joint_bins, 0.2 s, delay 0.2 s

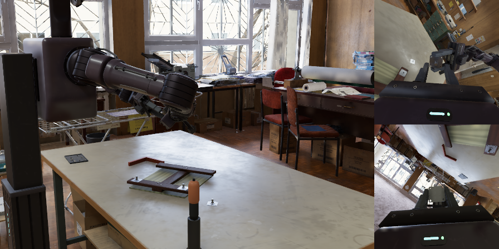R joints 68 62 -93 118 -9 12 22, 469 -2 322, 27 91 -33, -77 0 -64, 39. L joints 88 67 -114 122 -2 14 -64, 456 37 337, 27 -91 -31, -59 -41 70, 40. Torso joints 817. Base. Camera -375 -1426 651, 54 82 -21, 83 -55 0

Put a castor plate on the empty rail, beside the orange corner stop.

128 126 128 127 127 127 129 68 128 128 128 126 128 130 128 92 128 128 127 128
